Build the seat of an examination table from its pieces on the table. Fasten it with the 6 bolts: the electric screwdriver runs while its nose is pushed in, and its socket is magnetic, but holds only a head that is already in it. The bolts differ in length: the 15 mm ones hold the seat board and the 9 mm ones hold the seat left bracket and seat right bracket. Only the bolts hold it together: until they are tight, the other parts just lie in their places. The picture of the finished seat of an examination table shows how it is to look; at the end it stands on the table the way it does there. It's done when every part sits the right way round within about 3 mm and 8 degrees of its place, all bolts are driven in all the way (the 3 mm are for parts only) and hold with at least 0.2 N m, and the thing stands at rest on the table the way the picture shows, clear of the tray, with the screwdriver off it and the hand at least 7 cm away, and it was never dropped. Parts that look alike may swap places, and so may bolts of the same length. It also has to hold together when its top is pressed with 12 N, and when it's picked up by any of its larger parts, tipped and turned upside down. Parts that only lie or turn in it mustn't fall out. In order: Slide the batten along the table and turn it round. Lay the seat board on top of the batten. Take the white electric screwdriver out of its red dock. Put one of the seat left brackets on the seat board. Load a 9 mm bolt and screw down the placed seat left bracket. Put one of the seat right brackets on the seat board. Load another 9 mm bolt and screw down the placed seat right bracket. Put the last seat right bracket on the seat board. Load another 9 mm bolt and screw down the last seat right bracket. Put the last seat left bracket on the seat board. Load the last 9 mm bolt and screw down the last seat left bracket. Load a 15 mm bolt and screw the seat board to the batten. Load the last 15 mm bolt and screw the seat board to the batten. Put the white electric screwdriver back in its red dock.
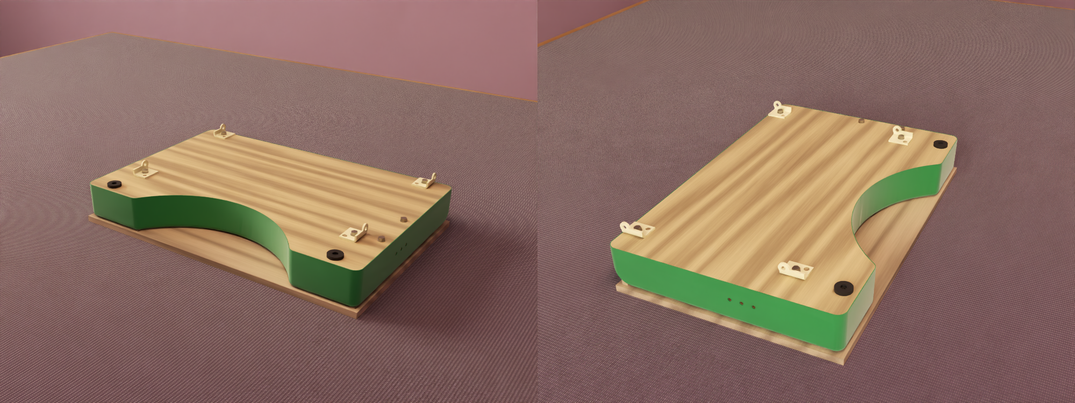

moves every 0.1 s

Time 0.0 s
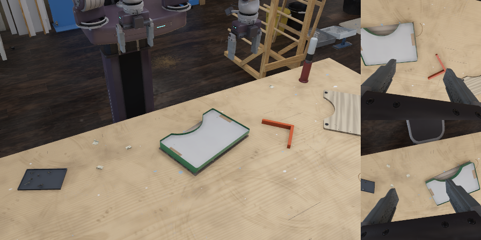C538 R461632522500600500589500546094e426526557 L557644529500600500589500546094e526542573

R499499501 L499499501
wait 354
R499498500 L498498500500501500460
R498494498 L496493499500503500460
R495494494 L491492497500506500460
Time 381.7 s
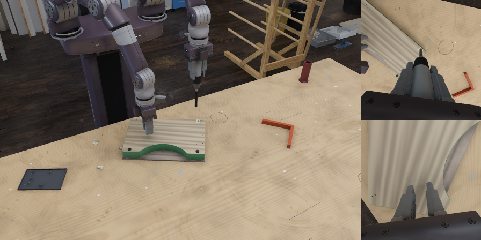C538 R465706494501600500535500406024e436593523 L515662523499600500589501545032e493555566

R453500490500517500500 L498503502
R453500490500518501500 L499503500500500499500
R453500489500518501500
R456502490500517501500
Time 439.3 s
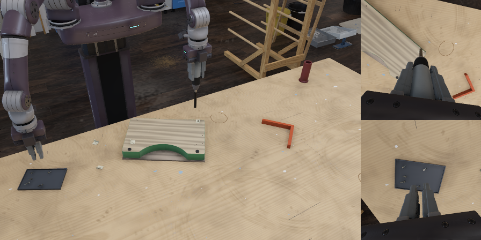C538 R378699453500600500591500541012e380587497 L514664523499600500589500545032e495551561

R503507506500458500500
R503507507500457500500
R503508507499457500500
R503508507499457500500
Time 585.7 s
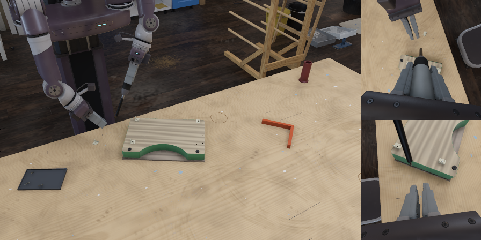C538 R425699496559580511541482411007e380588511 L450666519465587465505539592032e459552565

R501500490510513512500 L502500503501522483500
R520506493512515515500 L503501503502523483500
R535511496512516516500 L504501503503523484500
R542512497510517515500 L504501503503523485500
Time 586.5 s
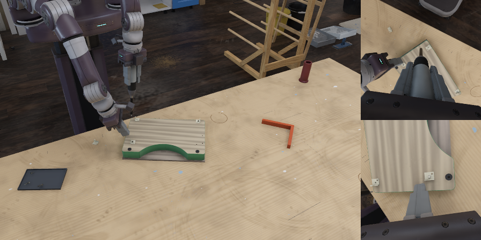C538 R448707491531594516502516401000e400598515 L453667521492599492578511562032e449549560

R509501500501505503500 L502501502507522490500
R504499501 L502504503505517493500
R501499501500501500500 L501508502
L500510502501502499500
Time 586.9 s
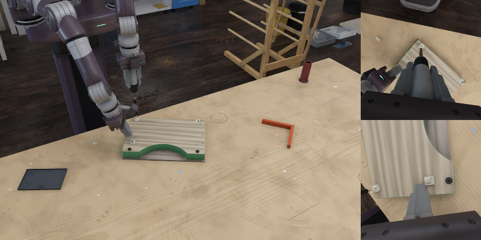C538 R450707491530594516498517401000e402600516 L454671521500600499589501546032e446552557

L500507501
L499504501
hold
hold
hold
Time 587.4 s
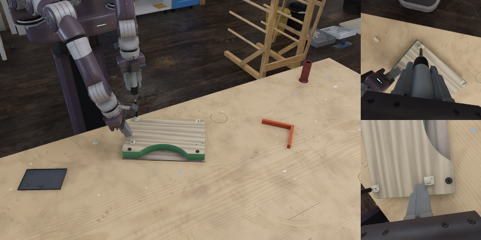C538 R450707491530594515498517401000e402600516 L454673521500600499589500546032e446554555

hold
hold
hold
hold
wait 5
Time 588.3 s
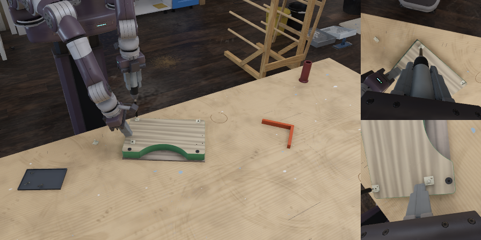C538 R450707491530594516498517401000e402600516 L454673521500600499589500546032e446554555

hold
hold
hold
hold
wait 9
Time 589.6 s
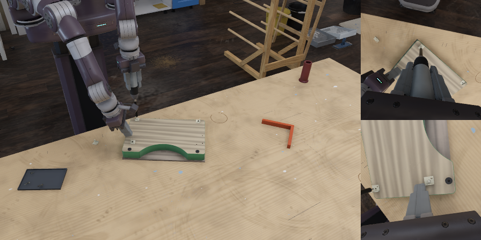C538 R450707491530594516498517401000e402600516 L454673521500600499589500546032e446554555

hold
hold
hold
hold
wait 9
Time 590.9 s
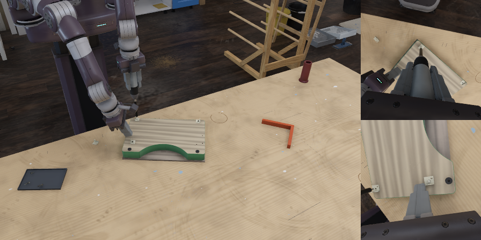C538 R450707491530594516498517401000e402600516 L454673521500600499589500546032e446554555

hold
hold
hold
hold
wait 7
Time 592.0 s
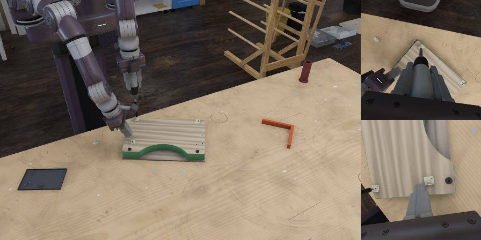C538 R450707491530594516498517401000e402600516 L454673521500600499589500546032e446554555

hold
hold
hold
hold
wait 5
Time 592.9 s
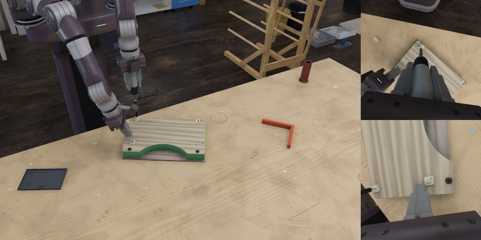C538 R450707491530594516498517401000e402600516 L454673521500600499589500546032e446554555

hold
hold
hold
hold
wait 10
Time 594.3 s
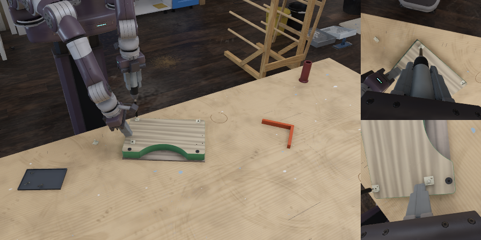C538 R450707491530594516498517401000e402600516 L454673521500600499589500546032e446554555

hold
hold
hold
hold
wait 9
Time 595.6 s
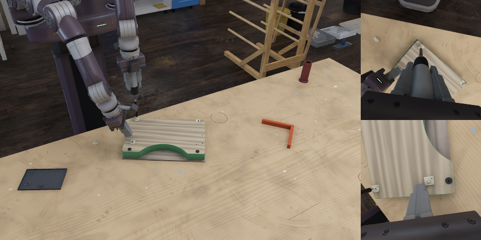C538 R450707491530594516498517401000e402600516 L454673521500600499589500546032e446554555

hold
hold
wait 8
L499499501
L499502503
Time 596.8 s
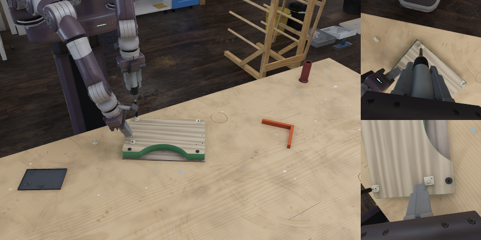C538 R450707491530594516498517401000e402600516 L454673521500600499589500546032e446554555

L499504504
L498503503
L498501502
L499500501
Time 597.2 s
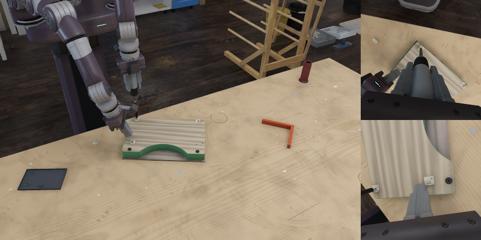C538 R450707491530594516498517401000e402600516 L454675522500600499589500546032e446555554

hold
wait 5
L499499501
L499500501
L499501501
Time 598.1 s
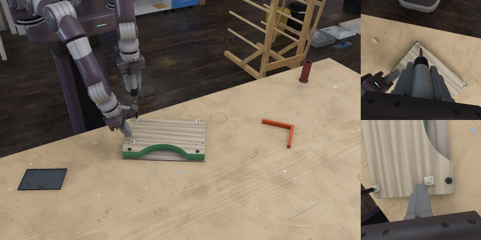C538 R450707491530594516498517401000e402600516 L454675522500600499589500546032e446556554

L499501501
L499501501
hold
L500500501
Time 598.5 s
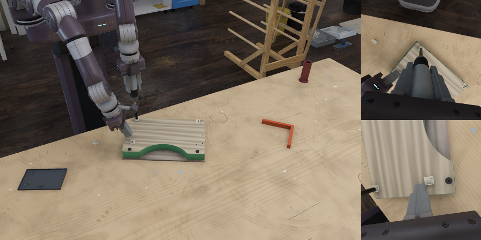C538 R450707491530594516498517401000e402600516 L453676522500600499589500546032e446557554

L500501501
hold
L499501501
hold
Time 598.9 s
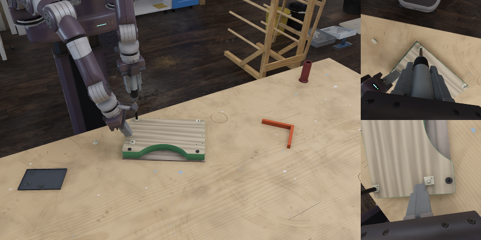C538 R450707491530594515498517401000e402600516 L453677522500600499589500546032e447557553

hold
hold
hold
hold
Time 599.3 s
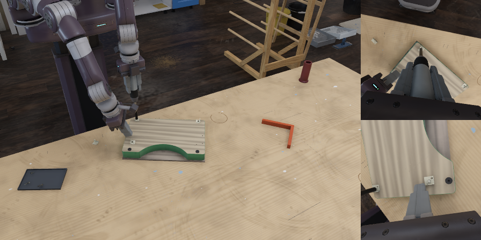C538 R450707491530594515498517401000e402600516 L453677522500600499589500546032e446557553

hold
L500500502
L501500502
hold
L500500502500500499500
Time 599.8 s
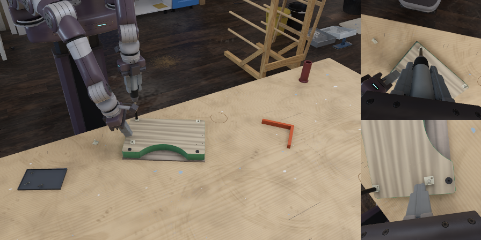C538 R450707491530594515498517401000e402600516 L454677522499600499589501546032e447557553

L499500501
L497500500
L497500499
hold
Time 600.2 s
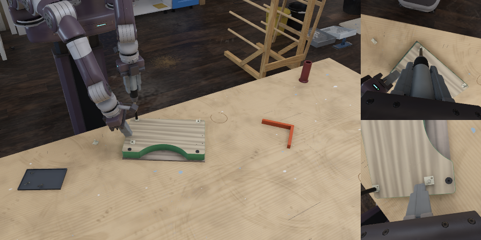C538 R450707491530594515498517401000e402600516 L453677522501600499589499546032e446557553

L499500501
L500500502
L500502502
L500504502
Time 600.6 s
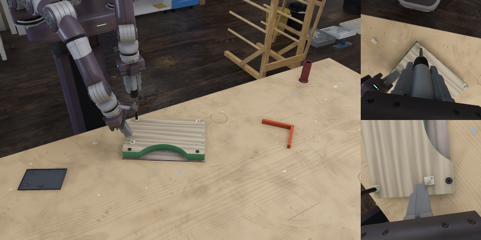C538 R450707491530594515498517401000e402600516 L453677522500600499589500546032e446557553

L500504501
L500504501
hold
hold
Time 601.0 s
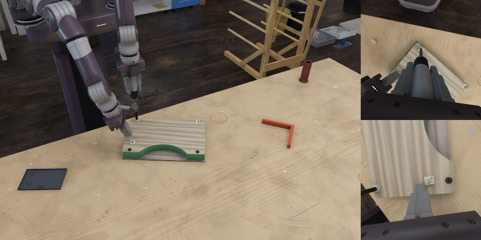C538 R449707491530594515498517401000e402600516 L453678522500600499589500546032e447558553

hold
L499503501
hold
hold
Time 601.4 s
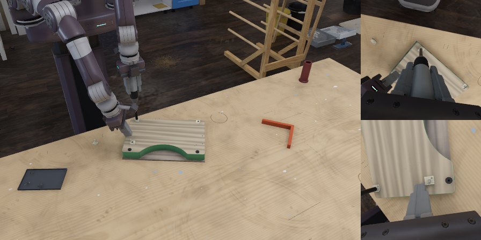C538 R450707491530594515498517401000e402600516 L453678522501600499589500546032e446558553

hold
hold
hold
hold
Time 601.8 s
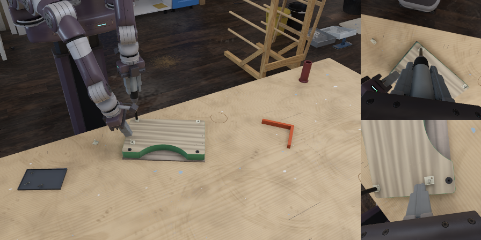C538 R450707491530594515498517401000e402600516 L453678522500600499589500546032e446558553

L500503502
hold
hold
hold
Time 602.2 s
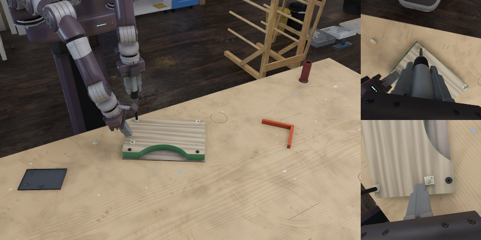C538 R449707491530594515498517401000e402600516 L453678522500600499589500546032e447558553

hold
hold
hold
L500503501
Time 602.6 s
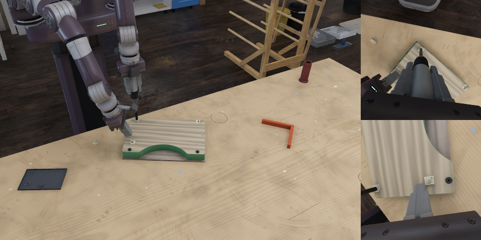C538 R450707491530594515498517401000e402600516 L453678522500600499589500546032e447558553

hold
hold
hold
hold
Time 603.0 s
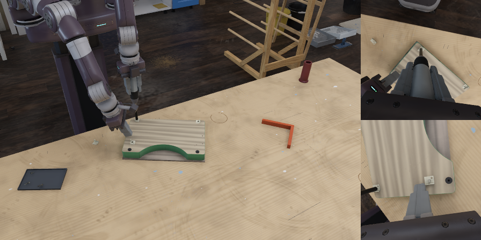C538 R450707491530594515498517401000e402600516 L453679522500600499589500546032e447558553

hold
hold
hold
hold
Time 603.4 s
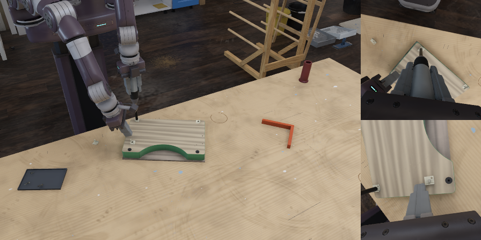C538 R449707491530594515498517401000e402600516 L453679522500600499589500546032e447558553

hold
L500503501
hold
hold
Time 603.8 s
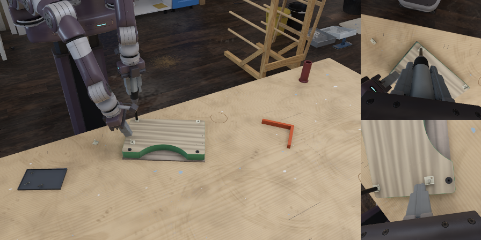C538 R449707491530594515498517401000e402600516 L453679522500600499589500546032e447559552

hold
hold
hold
hold
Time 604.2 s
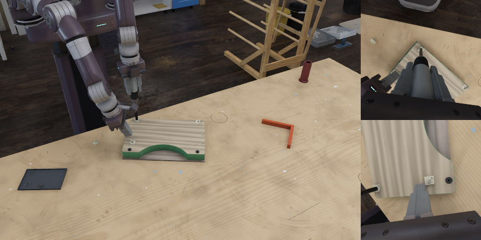C538 R449707491530594515498517401000e402600516 L453679522500600499589500546032e447559552

hold
hold
L500499502
L500495502
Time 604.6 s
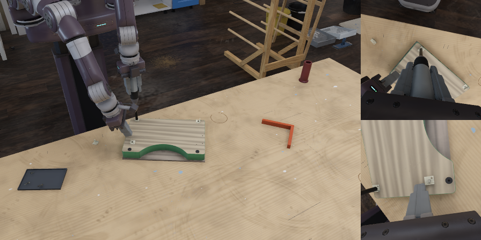C538 R449707491530594515498517401000e402600516 L453678522500600499589500546032e447558553

L499496502
L499498502
hold
hold
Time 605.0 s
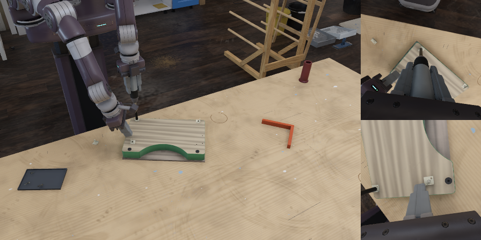C538 R450707491530594516498517401000e402600516 L453678522500600498589500546032e446557553

hold
hold
hold
hold
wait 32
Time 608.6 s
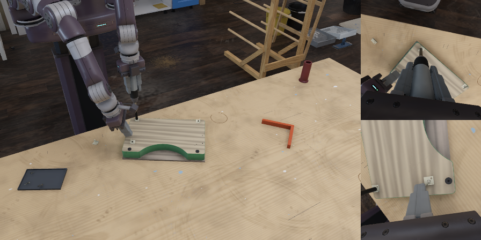C538 R450707491530594516498517401000e402600516 L453677522500600499589500546032e446557553

hold
hold
hold
hold
hold
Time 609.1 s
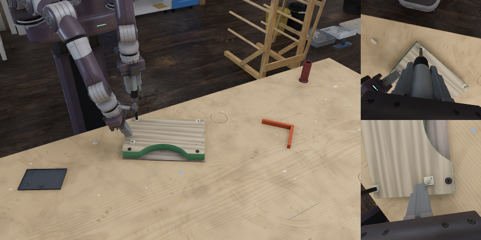C538 R450707491530594516498517401000e402600516 L453677522500600499589500546032e446557553

R502499502
R512499507
R521500512
R524502514
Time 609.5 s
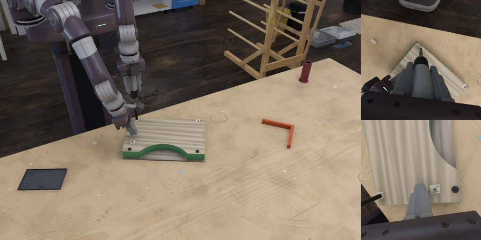C538 R456708494530594516498517401000e404602518 L453677522500600499589500546032e446557553

R523503513
R513506508
R504508503
R499507500
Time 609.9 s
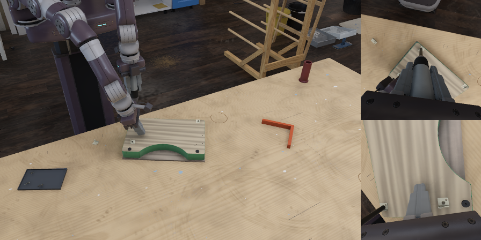C538 R461711497530594516498517401000e407607521 L453677522500600499589500546032e446557553

R498506500
hold
hold
hold
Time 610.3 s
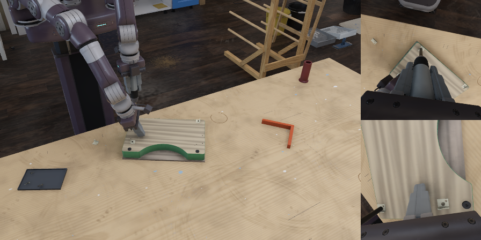C538 R461712497530594515498517401000e407609521 L453677522500600499589500546032e447557553

hold
hold
R499499501
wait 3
L500498500
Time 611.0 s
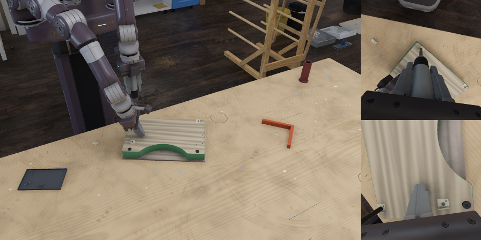C538 R461712497530594515498517401000e407609521 L453677522500600499589500546032e446557553

L500497500
L500496500
L499495500
L499494501
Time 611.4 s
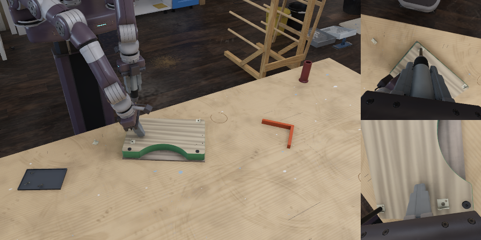C538 R461712497530594515498517401000e407609521 L454677522500600499589500546032e446557553

L499494501
L499494501
L499493501
L499493501
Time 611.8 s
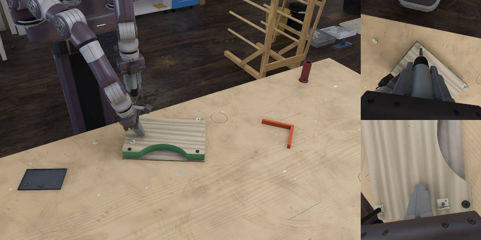C538 R461712496530594515498517401000e407609521 L453675522501600499589500546032e446556554

L499494500
hold
L499498501
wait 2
L499498501
R499499501
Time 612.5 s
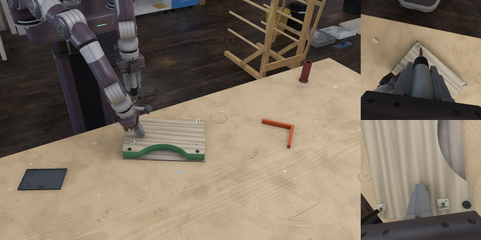C538 R461712497530594515498517401000e407609521 L453674522500600499589500546032e446555555

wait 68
R499498501 L499497501
R498490501 L499489500
R497480501500500500524 L500478500
R484479503499502503500 L509472505
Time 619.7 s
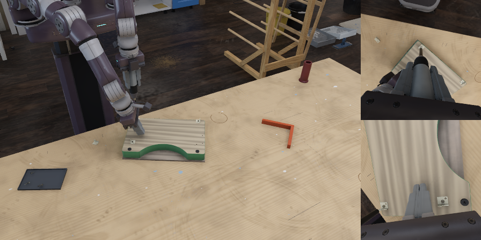C538 R461708496530594515498517401015e407604521 L453670522500600499589500546032e446552557

R466486505499504506500 L520473512
R454493505498506508500 L531482516
R449499505498506509500 L539492519
R448500506498507510500 L544497520
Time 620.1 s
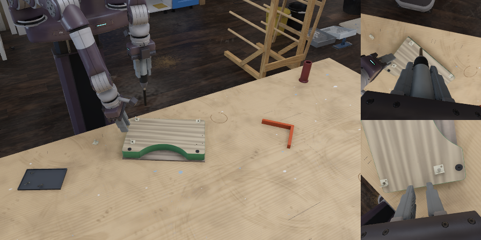C538 R443705498522597511489513402024e404591519 L466663528500600498589501546032e453546564

R449498507498507510500 L545498521
R449498506498507510500 L544500523501500499500
R448501506498506510500 L543502523
R453505504497506509500 L543502523
